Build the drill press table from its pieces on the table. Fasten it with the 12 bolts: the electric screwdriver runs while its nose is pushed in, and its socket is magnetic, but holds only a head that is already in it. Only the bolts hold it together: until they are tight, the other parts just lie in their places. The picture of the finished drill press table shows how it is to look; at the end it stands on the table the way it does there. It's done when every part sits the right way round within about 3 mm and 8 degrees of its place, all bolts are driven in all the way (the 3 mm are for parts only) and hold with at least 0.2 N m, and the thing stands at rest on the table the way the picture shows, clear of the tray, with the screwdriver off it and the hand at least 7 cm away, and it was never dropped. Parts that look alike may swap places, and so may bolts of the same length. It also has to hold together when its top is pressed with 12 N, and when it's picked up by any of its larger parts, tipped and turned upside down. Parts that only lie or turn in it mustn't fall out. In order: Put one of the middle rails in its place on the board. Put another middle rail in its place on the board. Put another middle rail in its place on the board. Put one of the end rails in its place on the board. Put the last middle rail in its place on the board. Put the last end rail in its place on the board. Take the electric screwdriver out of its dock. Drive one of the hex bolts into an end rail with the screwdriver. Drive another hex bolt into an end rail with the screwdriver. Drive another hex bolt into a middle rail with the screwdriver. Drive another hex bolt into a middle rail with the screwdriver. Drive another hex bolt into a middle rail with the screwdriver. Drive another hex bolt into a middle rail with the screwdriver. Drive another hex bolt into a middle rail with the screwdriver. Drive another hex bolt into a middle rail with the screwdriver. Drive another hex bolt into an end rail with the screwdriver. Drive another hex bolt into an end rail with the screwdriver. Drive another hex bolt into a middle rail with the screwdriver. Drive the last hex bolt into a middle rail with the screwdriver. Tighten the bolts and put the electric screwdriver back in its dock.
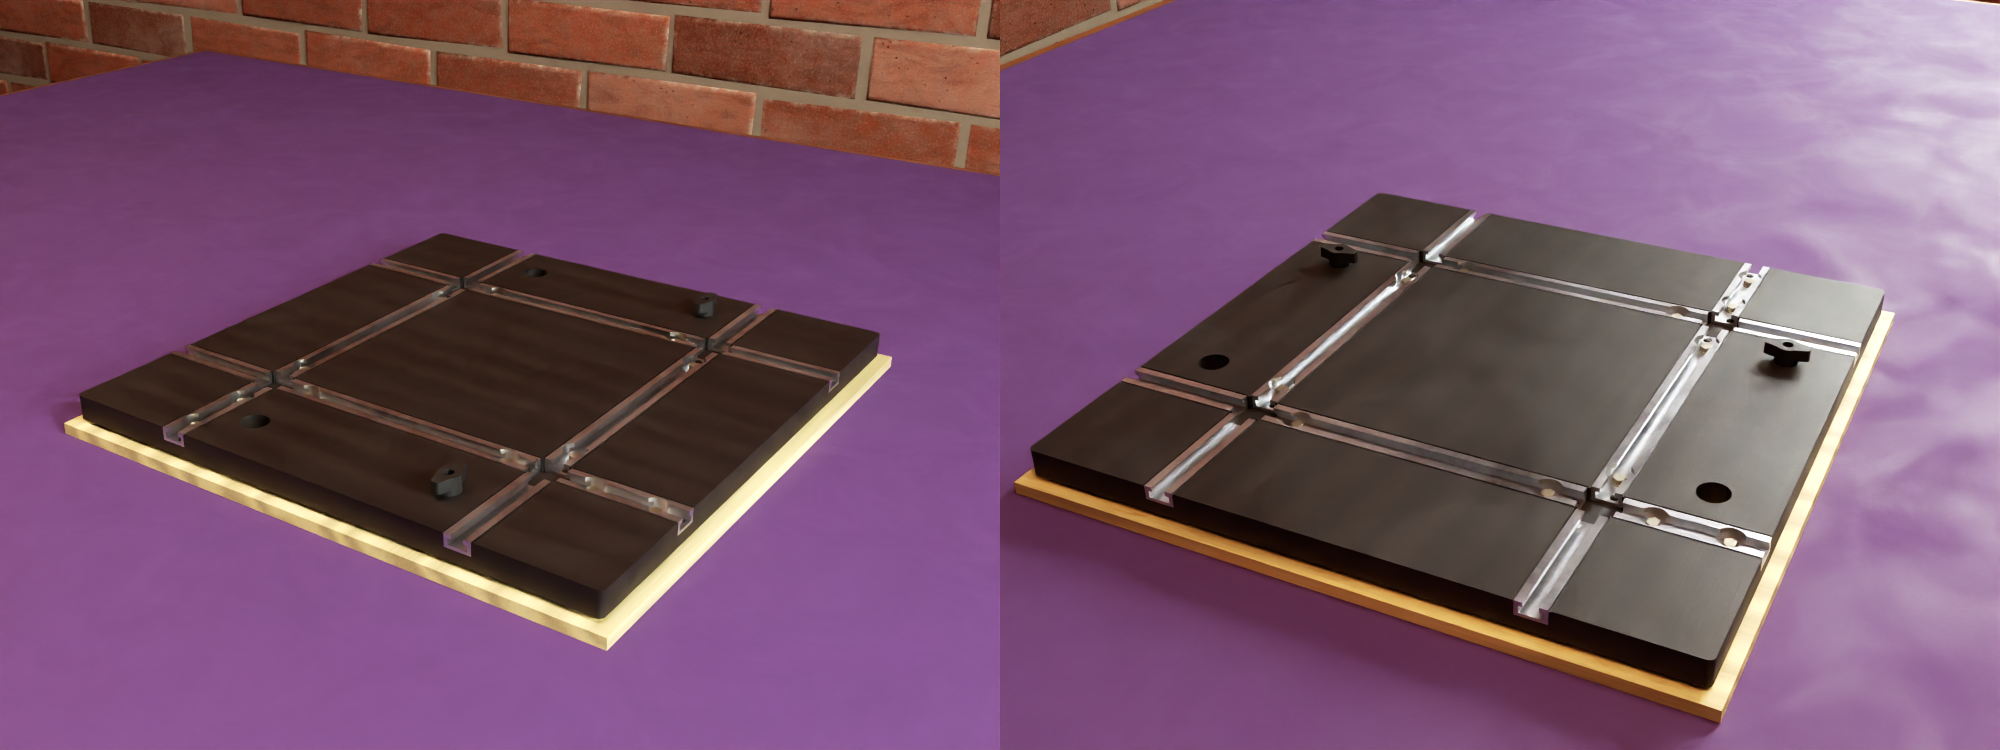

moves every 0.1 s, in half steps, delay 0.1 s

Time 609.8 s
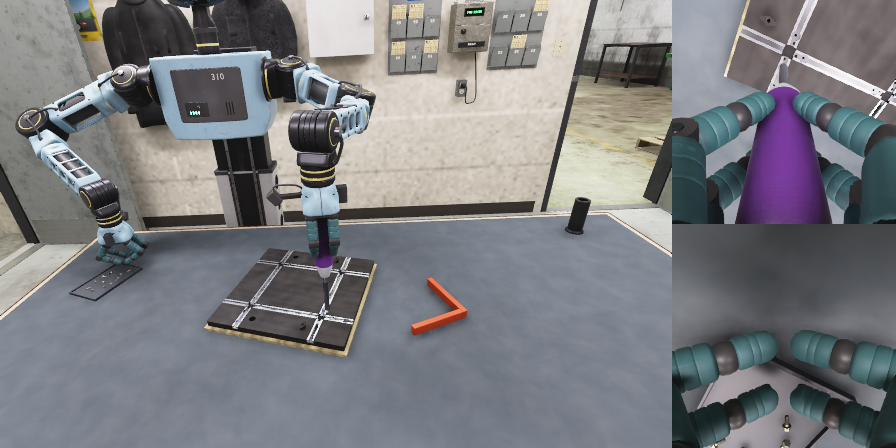C527 R344634466498600506599501516006t519489609i519511609m481511609r481489609e291544507 L490587395500600500487500599010t519513629i519487629m481489629r481511629e510534469

Li506519491m506513494r506488494
Li506519491m506513494r506488494
Li506519491m506513494r506488494
Li506519491m506513494r506488494
Li506519490m506513494r506488494
Li506519490m506513494r506488494
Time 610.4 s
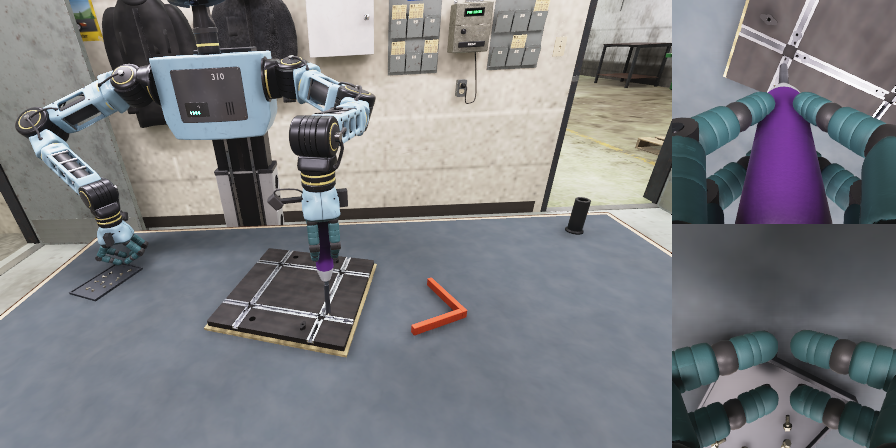C527 R344634466498600506599501516006t519489609i519511609m481511609r481489609e291544507 L490589395500600500487500599010t519513629i519487629m481489629r481511629e509535469

Li506519491m506513494r506488494
Li506519491m506513494r506488494
Li506519490m506513494r506488494
Li506519490m506513494r506488494
Li506519490m506513494r506488494
Li506519490m506513494r506488494
Li506519490m506513494r506488494
Li506519490m506513494r506488494
Li506519490m506513494r506488494
Li506519490m506513494r506488494
Li506519490m506513494r506488494
Li506519490m506513494r506488494
Li506519490m506513494r506488494
Li506519490m506513494r506488494
Li506519490m506513494r506488494
Li506519490m506513494r506488494
Li506519490m506513494r506488494
Li506519490m506513494r506488494
Li506519490m506513494r506488494
Li506519490m506513494r506488494
Li506519490m506513494r506488494
Li506519490m506513494r506488494
Li506519490m506513494r506488494
Li506519490m506513494r506488494
Li506519490m506513494r506488494
Li506519490m506513494r506488494
Li506519490m506513494r506488494
Li506519490m506513494r506488494
Li506519490m506513494r506488494
Li506519490m506513494r506488494
